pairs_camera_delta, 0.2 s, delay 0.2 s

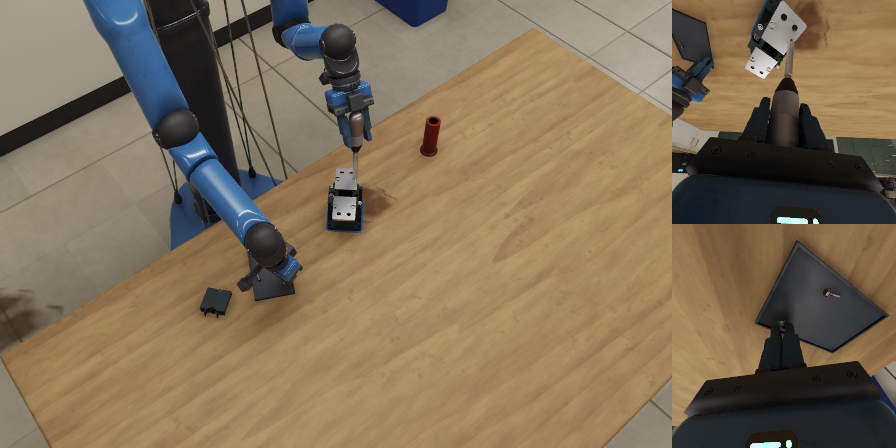R -113 124 1556, 16 39 90, -80 -49 36, 6. L 49 -197 1508, 21 86 46, 91 -34 23, 39. Base. Camera 1359, -1 -58 -81

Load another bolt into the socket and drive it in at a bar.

R: position x=-4 y=+4 z=+0 grip=+2 | L: position x=+0 y=+1 z=+2 rotation rx=+0.0 ry=+0.0 rz=+0.1 grip=-38 | base forward=+0 left=+0 turn_left=+0.0
